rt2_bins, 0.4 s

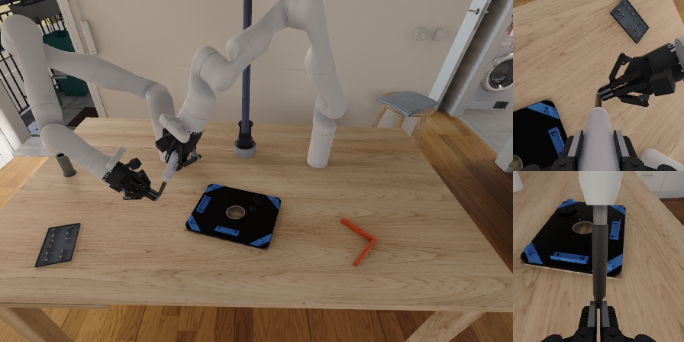R 411 -295 116, 7 77 -63, 100 -8 1, 3. L 421 -194 268, -4 -44 -90, -54 -75 39, 30. Camera 1072 28 783, -77 2 -64, 0 100 4

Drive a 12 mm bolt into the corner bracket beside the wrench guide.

0 128 128 128 129 128 128 255 127 127 128 129 102 76 254
